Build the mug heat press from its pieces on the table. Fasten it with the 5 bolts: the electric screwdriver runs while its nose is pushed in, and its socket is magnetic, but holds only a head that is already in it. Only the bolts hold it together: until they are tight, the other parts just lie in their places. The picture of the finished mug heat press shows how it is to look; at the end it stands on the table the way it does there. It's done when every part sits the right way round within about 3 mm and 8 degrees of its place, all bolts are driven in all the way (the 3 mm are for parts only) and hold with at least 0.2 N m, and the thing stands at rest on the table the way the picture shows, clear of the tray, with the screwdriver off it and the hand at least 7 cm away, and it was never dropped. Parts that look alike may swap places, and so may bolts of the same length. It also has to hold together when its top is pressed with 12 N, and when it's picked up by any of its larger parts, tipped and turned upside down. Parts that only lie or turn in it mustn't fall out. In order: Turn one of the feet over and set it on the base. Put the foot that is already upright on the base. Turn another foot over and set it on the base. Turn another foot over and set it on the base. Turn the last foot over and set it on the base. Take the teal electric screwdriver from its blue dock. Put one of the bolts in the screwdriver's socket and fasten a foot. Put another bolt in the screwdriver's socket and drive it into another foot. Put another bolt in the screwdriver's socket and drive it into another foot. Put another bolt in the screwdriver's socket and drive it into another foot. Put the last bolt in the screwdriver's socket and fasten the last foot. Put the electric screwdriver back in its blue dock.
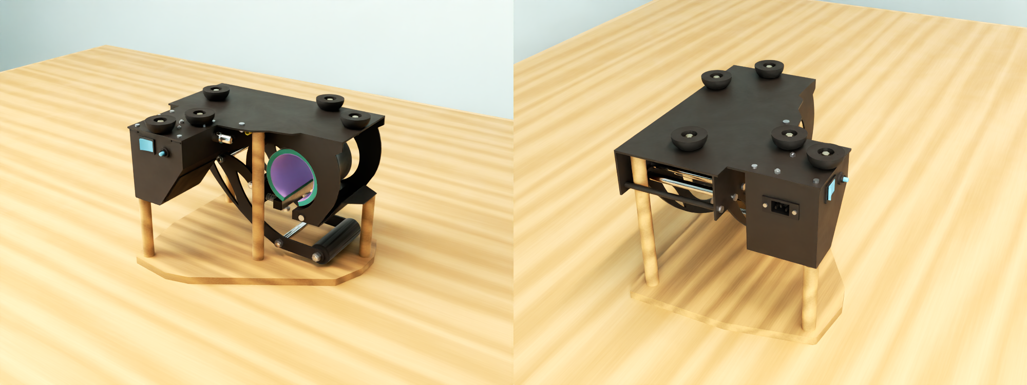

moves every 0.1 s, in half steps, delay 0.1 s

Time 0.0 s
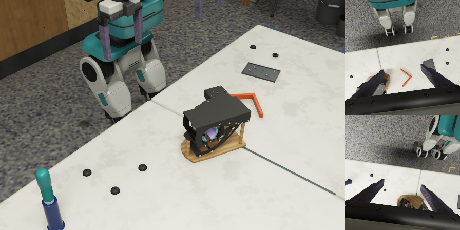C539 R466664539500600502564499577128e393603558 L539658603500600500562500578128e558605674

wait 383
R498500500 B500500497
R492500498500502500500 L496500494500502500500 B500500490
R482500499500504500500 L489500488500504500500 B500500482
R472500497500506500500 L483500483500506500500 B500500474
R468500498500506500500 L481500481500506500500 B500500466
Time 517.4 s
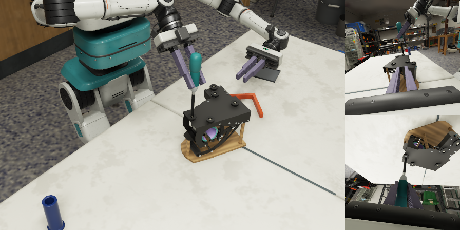C539 R523668497541570441582499557029e433611498 L564696550437516424423499564016e562677660

R500498500
R500500500
hold
R500502500
R498502500
R498502502
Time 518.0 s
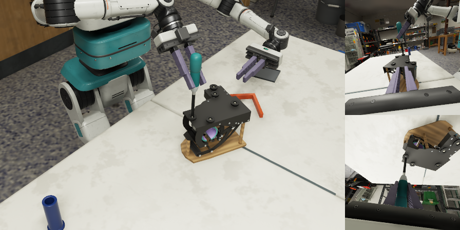C539 R523669497541569441582499557029e433611498 L564696550437516424423499564016e562677660

R500502502
hold
R500502500
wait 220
R500500500
R502498498
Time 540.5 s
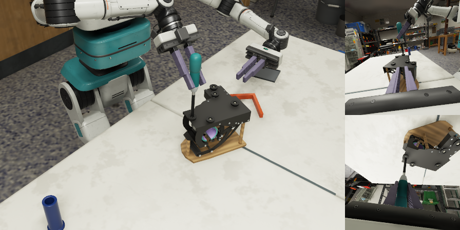C539 R523669497541569441582499557029e433611498 L564696550437516424423499564016e562677660

R502494498
hold
R500492500
R500494502
R502498502
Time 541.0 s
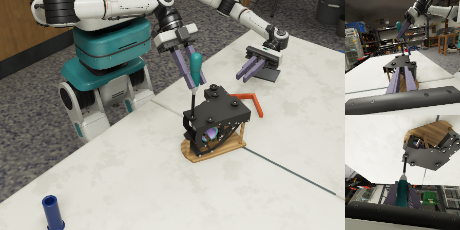C539 R524668497541569441582499557029e433611499 L564696550437516424423499564016e562677660

hold
R500500500
R498500500
R498502500
R500502500
R500502500
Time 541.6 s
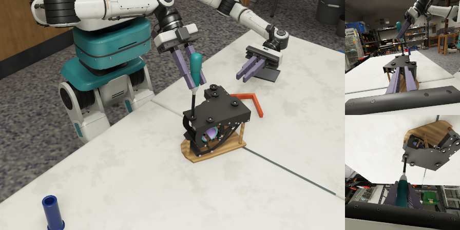C539 R524669497541569441582499557029e433611499 L564696550437516424423499564016e562677660

R500502500
R500502500
hold
hold
hold
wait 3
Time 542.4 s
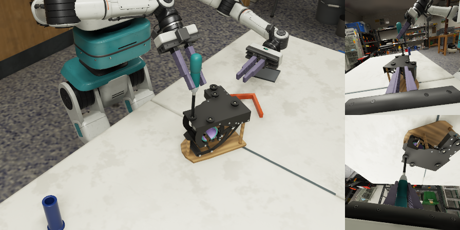C539 R524669497541569441582499557029e433611498 L564696550437516424423499564016e562677660

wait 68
R500506500 L510498510
R500512500 L521496525
R502512500 L536492542
R502510500 L547490556
L551488562
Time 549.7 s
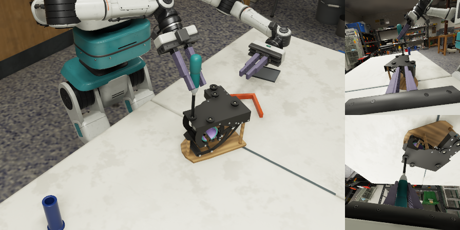C539 R524670497541569441582500557029e433611498 L568695556437516424423499564016e562675661

L551486564
R500510498 L542488552e502494504
L532492537
L517498517
L506498506
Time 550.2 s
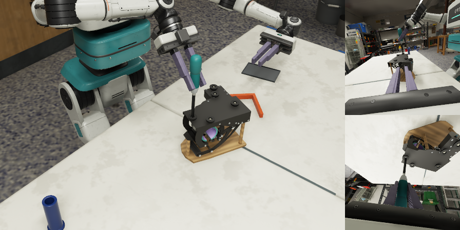C539 R524670497541569441582499557029e433612498 L581692570437516424423499564016e563672664

hold
R500510498
hold
R500510500
hold
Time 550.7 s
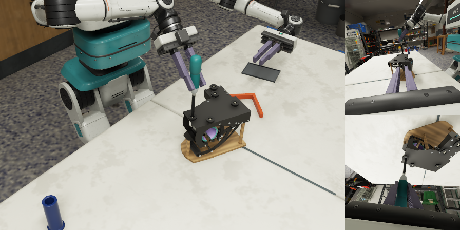C539 R524670497542569441582499557029e433612498 L581692571437516424423499564016e563672664

R500510500
hold
hold
R500510500
R500512500
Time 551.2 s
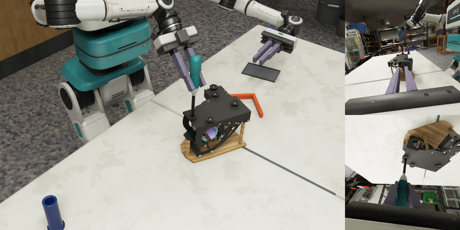C539 R523671497542569441582499557029e433612498 L581692571437516424423499564016e563672664

hold
hold
hold
R500512498
hold
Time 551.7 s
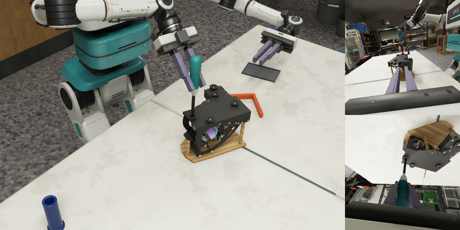C539 R523671497542569441582499557029e434612498 L581692571437516424423499564016e563672664

R502512500
hold
R500512500
hold
R500514498
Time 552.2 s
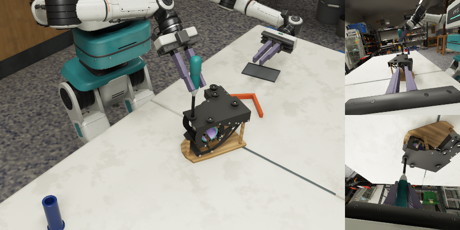C539 R524671497541569440582500557029e434612498 L581692571437516424423499564016e563672664

hold
hold
hold
hold
hold
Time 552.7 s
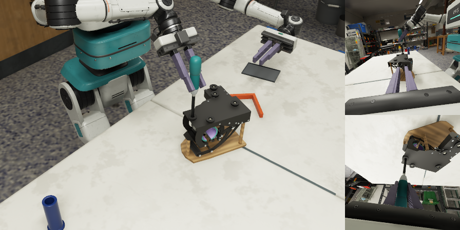C539 R523671497542569441582499557029e434612498 L581692571437516424423499564016e563672664

hold
hold
hold
hold
hold
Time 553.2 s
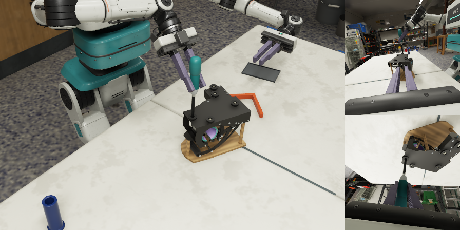C539 R523671497542569441582499557029e433612498 L581692571437516424423499564016e563672664

hold
hold
hold
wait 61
R500508498
R500490498
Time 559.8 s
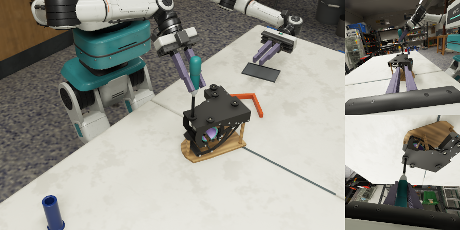C539 R523671497542569441582499557029e434612498 L581692571437516424423499564016e563672664

R496472494
R479464481500506500500
R456460464500510500500
R436482449500514500500
R423500438500518500500
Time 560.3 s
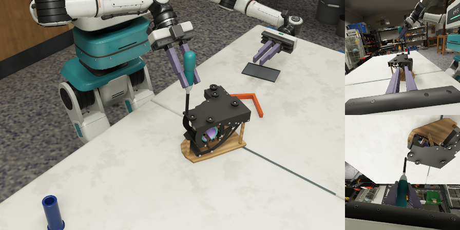C539 R517665491538570439585499553029e428610497 L581692571437516424423499564016e563672664

R413508436500520500500
R409508438500520500500
R411508438500522500500
R415510434500522500500e432510491
R415512434498520500500
